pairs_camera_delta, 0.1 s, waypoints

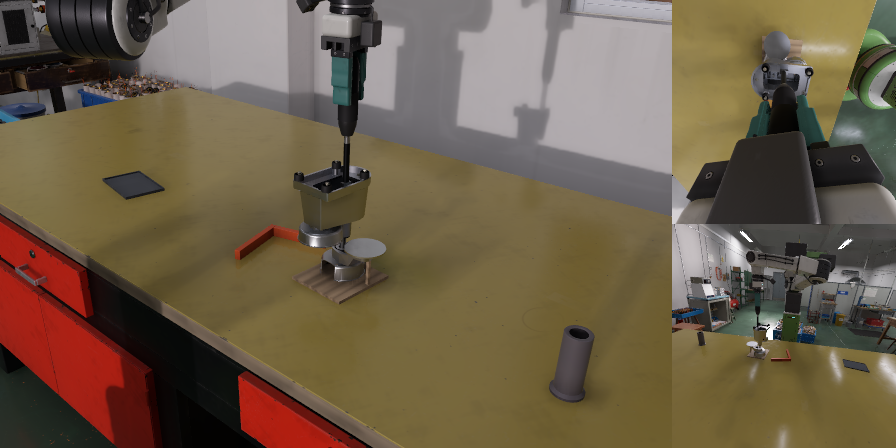R 20 -204 1006, -2 90 43, -48 37 -80, 33. Base. Camera 1346, 2 -90 -43

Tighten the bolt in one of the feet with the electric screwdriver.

position x=+0 y=+0 z=+0 rotation rx=+0.2 ry=-0.3 rz=+0.3 grip=-32 | base forward=+0 left=+0 turn_left=+0.0
